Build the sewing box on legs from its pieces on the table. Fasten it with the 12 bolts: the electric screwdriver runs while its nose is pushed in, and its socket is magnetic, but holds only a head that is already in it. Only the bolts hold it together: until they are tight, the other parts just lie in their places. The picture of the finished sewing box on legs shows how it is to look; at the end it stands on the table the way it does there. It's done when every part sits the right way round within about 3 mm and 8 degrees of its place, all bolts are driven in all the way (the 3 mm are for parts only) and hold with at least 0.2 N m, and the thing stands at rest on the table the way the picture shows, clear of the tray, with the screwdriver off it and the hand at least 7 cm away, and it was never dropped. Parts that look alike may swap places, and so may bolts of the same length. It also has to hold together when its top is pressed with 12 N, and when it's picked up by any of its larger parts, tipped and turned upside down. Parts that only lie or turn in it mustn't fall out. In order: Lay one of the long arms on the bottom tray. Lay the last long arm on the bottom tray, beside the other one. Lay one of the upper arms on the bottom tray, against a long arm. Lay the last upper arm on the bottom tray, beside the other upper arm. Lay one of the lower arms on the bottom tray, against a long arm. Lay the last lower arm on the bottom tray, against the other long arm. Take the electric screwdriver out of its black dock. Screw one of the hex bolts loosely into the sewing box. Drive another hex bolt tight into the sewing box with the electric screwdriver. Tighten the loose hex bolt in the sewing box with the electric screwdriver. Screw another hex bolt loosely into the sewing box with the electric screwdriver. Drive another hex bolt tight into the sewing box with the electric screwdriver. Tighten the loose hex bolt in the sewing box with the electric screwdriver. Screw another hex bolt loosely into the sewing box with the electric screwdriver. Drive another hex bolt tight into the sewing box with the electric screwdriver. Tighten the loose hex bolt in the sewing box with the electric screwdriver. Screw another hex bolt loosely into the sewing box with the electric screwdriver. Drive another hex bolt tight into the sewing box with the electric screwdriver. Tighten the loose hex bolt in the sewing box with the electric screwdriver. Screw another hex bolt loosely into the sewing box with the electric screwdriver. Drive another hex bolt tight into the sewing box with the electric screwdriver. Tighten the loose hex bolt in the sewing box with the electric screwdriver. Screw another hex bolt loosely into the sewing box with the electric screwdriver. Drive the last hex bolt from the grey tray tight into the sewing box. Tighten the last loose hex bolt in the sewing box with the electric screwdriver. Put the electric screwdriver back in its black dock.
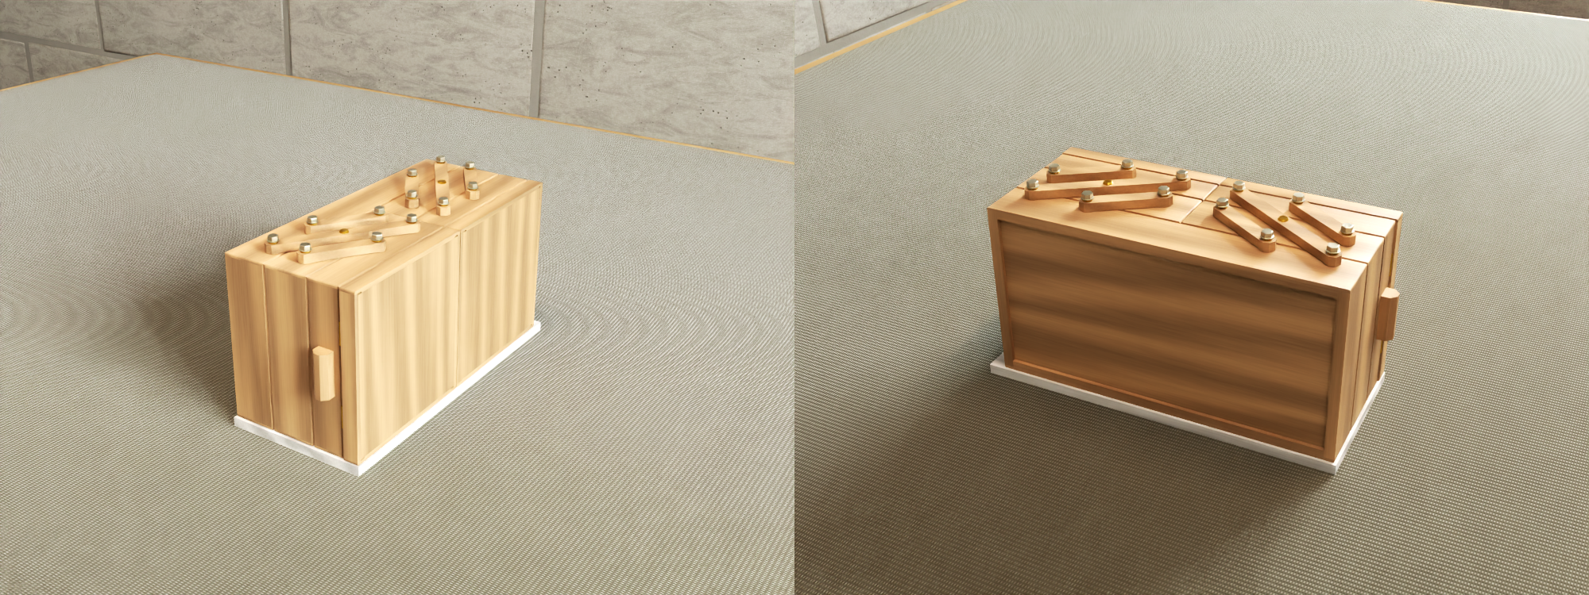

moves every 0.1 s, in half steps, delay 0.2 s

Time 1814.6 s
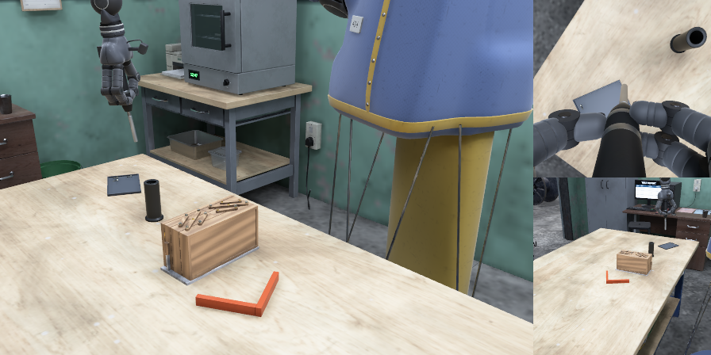C522 R401578594507600506470508405016t500476659i515516658m485513660e434458684

R455498557504536506500
R461504553504536506500e502516524
R463512545504536506500
R469520540504536506500
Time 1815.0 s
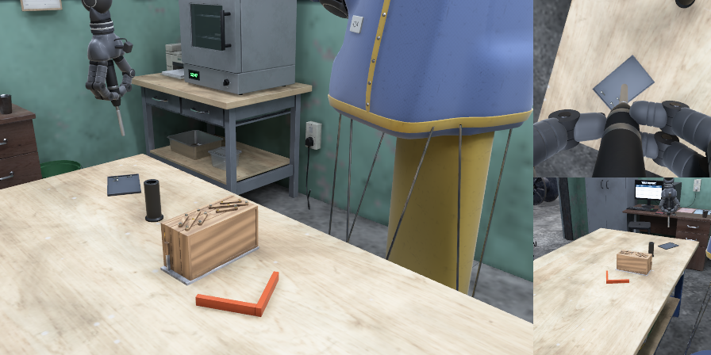C522 R390579607506600507445509417015t500476659i515516658m485513660e436460692

R475530536504536506500
R482538528504536506500e494530510
R488550522502536506500
R494558514502538506500
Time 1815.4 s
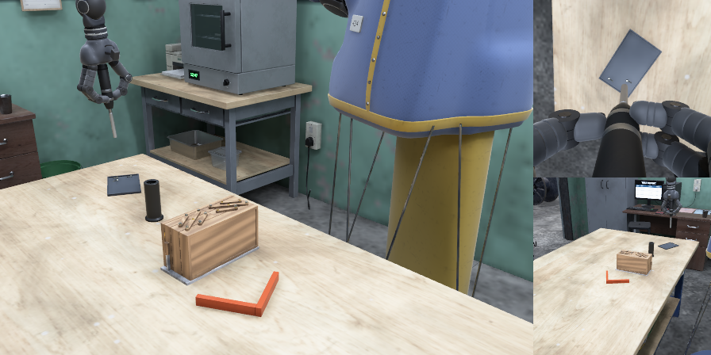C522 R384585614504600508426508433015t500476659i515516658m485513660e435465695

R500568506502538506500
R506572500500536506500
R508572498500534506500
R506560498500528504500
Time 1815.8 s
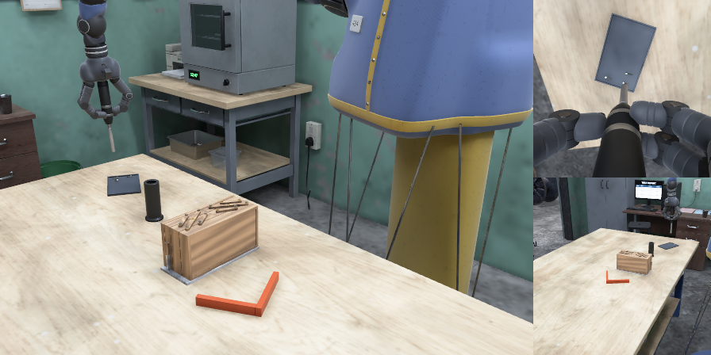C522 R383602617503600508409506460015t500476659i515516658m485513660e432475696

R506544498500520504500
R504524498498512502500
hold
hold
